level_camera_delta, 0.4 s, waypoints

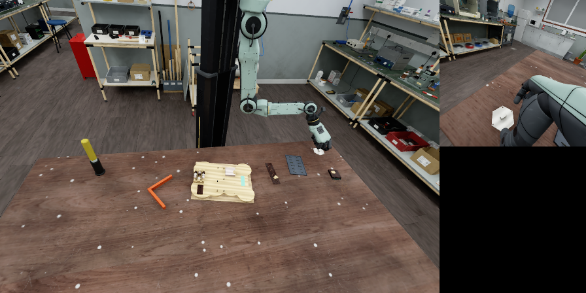R 689 777 906, 28 94 18, 41 5 -91, 39, tips 20 14 144, 21 93 138, 8 52 90, -14 48 80. Base. Camera 1592, 6 68 73, 100 -9 0

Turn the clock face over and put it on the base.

R499501509495531518482t503514485i502488492m500500499r500500499 B500500500
